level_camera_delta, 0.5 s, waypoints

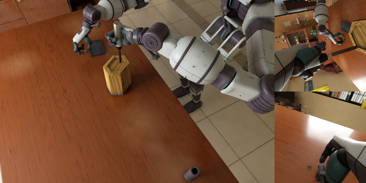R -339 957 933, 11 95 -28, -87 -4 -48, 0, tips 24 45 132, 27 71 134, 9 54 90. L -142 608 639, -90 39 -20, 21 -3 -98, 0, tips 83 -118 97, 31 -51 97, 8 -43 81. Base. Camera 1008, 0 83 55, 100 -1 0

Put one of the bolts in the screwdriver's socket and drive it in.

R506498492506434514500t500498501i499501501m500500503 L500499500500500499500t500500501i500500494m500496493 B500500500
